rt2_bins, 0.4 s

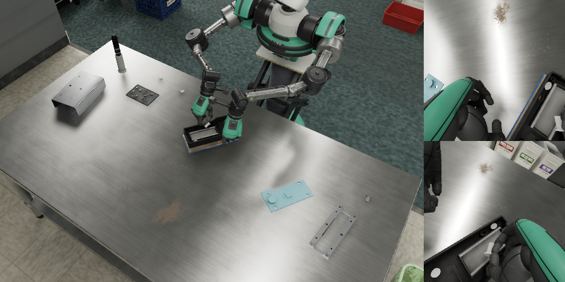R 602 -92 100, -10 19 -98, 98 -18 -13, 0, tips 17 39 106, 19 52 108, 7 45 63, -10 42 57, -22 42 51. L 640 30 139, -35 -34 -87, -81 -35 47, 16, tips 17 -25 107, 17 -69 108, 6 -44 74, -10 -40 66, -22 -39 60. Base. Camera 1529 556 1349, -53 -35 -77, -55 83 -1

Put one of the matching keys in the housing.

0 128 128 130 128 128 128 255 128 128 128 128 128 128 128 128 128 128 129 127 128 128 128 128 128 128 128 128 128 214 128 128 128 128 128 128 128 128 128 128 128 128 128 128 128 128 128 128
